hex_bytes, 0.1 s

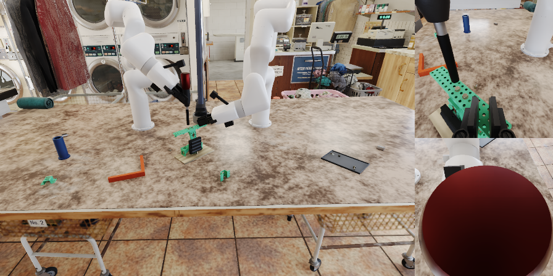R -106 260 898, 72 69 -11, -15 -1 -99, 29. L -27 382 930, -93 34 11, 12 0 99, 12. Camera 525, -1 45 89, 100 3 0

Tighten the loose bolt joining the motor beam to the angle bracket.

7E27F881A800800800FFF82C8007E0800800800DD7
